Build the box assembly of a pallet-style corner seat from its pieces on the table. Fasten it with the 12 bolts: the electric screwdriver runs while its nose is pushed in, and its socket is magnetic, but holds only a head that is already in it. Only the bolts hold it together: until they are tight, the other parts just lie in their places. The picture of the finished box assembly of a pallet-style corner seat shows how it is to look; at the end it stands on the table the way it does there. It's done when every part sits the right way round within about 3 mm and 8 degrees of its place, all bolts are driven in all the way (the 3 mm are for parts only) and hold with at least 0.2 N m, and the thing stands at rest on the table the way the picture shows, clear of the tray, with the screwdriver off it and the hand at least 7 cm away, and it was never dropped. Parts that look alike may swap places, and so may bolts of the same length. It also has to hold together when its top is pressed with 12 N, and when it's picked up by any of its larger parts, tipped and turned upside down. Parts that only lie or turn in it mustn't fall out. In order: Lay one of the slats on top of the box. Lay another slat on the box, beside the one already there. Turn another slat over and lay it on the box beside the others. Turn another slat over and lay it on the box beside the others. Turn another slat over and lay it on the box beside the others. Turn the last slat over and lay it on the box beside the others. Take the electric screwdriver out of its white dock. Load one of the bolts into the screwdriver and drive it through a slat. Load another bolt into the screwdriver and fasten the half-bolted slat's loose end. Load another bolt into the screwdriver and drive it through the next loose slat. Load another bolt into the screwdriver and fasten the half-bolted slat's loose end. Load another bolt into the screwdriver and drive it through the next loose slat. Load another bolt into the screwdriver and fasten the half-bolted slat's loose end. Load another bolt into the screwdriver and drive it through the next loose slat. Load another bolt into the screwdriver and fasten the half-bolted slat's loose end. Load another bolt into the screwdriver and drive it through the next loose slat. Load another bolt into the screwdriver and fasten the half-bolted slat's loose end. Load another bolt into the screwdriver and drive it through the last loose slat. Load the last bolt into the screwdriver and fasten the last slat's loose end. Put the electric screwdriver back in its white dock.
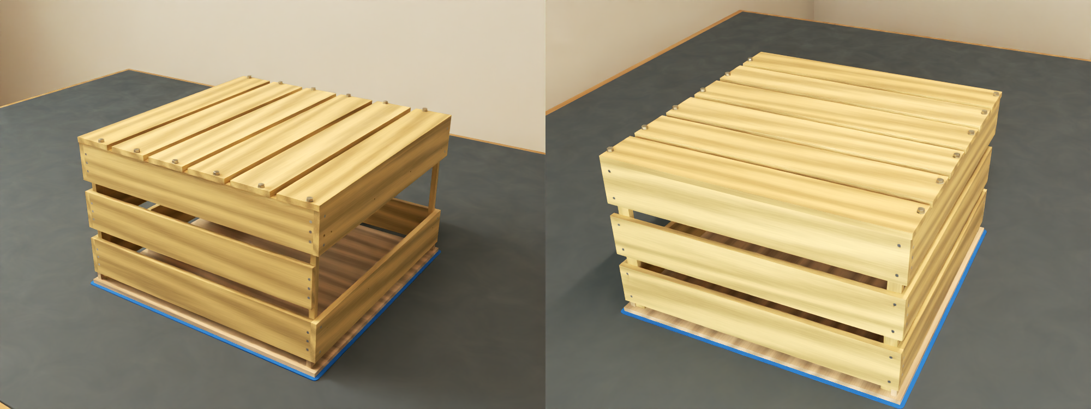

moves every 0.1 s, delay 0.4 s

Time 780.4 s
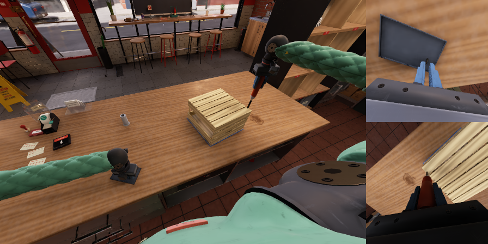C547 R608608420500600499400500497031e677556314 L428688319500600499600500493011e324598258 E479546

hold
hold
hold
hold
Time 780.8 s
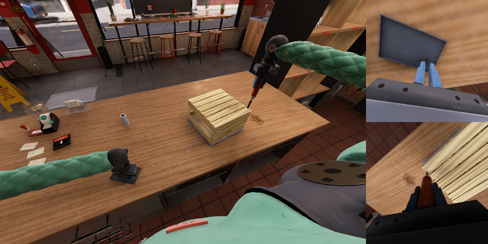C547 R608608420500600499400500497031e677556314 L428688319500600499600500493011e324598258 E479546

hold
hold
hold
hold
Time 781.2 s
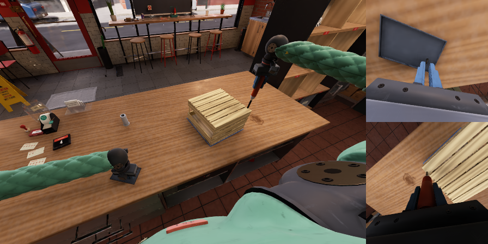C547 R608608420500600499400500497031e677556314 L428688319500600499600500493011e324598258 E479546

hold
hold
hold
hold
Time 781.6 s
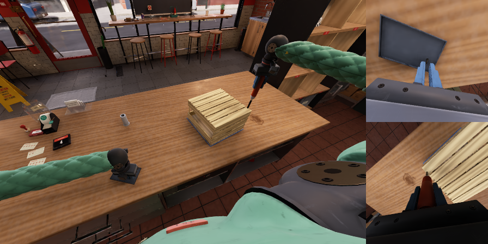C547 R608608420500600499400500497031e677556314 L428688319500600499600500493011e323598258 E479546

hold
hold
hold
hold
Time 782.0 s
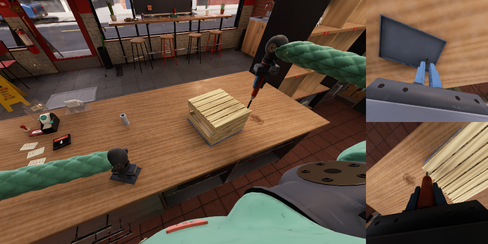C547 R608608420500600499400500497031e677556314 L428688319500600499600500493011e324598258 E479546

hold
hold
hold
hold
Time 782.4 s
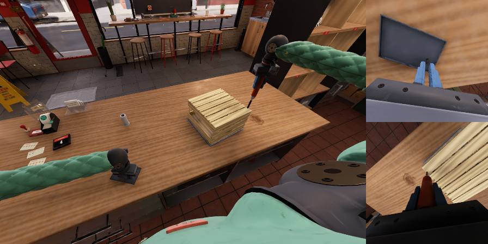C547 R608608420500600499400500497031e677556314 L428688319500600499600500493011e324598258 E479546

hold
hold
hold
hold
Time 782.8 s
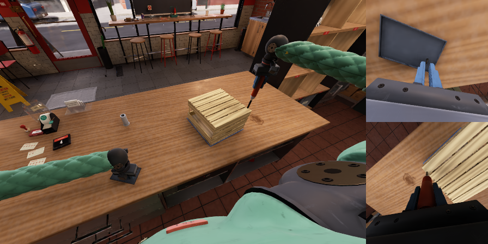C547 R608608420500600499400500497031e677556314 L428688319500600499600500493011e324598258 E479546

hold
hold
hold
hold
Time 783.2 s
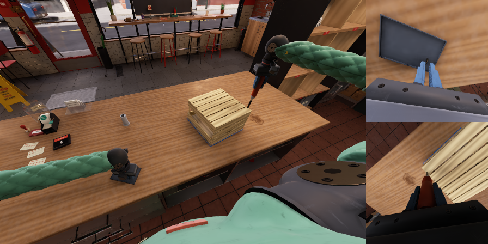C547 R608608420500600499400500497031e677556314 L428688319500600499600500493011e323598258 E479546

hold
hold
hold
hold
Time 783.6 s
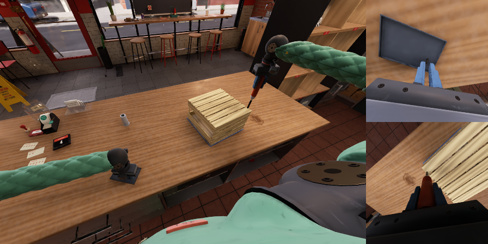C547 R608608420500600499400500497031e677556314 L428688319500600499600500493011e324598258 E479546

hold
hold
hold
hold
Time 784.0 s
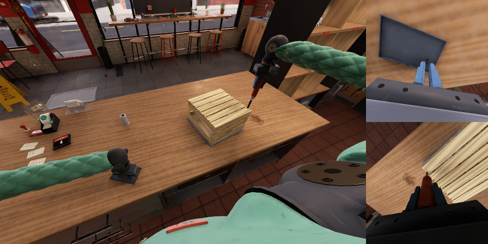C547 R608608420500600499400500497031e677556314 L428688319500600499600500493011e324598258 E479546

hold
hold
hold
hold
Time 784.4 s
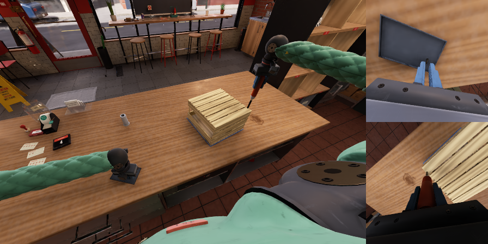C547 R608608420500600499400500497031e677556314 L428688319500600499600500493011e324598258 E479546

hold
L500499499500500500503
R500497498 L499500498
R500494499 L499501498
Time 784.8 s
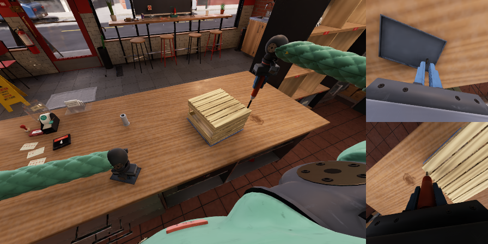C547 R608608420500600499400500497031e677556314 L428688319500600499600500493011e324598258 E479546

R500492499 L499503497500499500496
R500489498 L499504497500498500500
R500488497 L498505497
R499488497 L499504498
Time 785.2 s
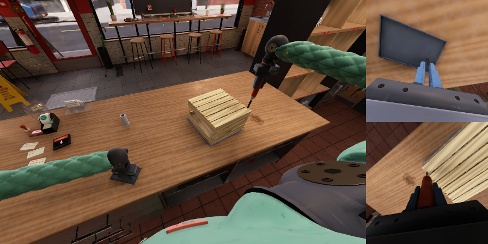C547 R608608420500600499400500497031e677556314 L428688319500600499600500493014e324598258 E479546

R498491498 L500504499
R496493498 L500503499
R495493498 L499502499
R495493497 L499501499
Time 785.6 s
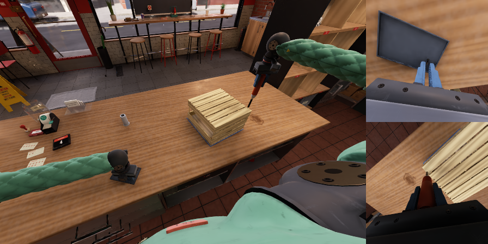C547 R608605420500600499400500497031e677555314 L427690318500600499600500495010e323599257 E479546

R492493496500500501500
R488492495500500502500 L500500499500500500490
R485492494500500503500
R484493493501500504500e496514508
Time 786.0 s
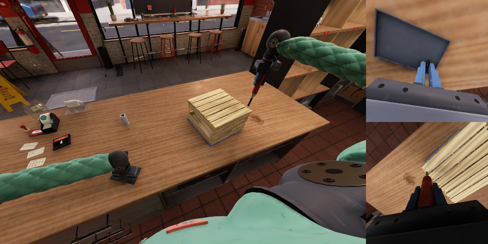C547 R606602420500600499400500497031e677556314 L427692318500600499600500495010e324600257 E479546

R482493493501501504500 Le501500503
R479494492500501505500e496512508
R476494492500501506500
R474497491500501507500
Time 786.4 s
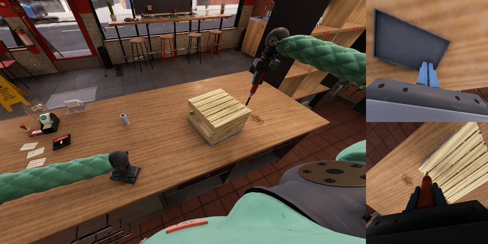C547 R602600419497600498400497497031e676557315 L427692318500600499600500495001e324600258 E479546

R475495492501501508500
R475498491501500508500
R475498490501500508500
R474498491500501509500
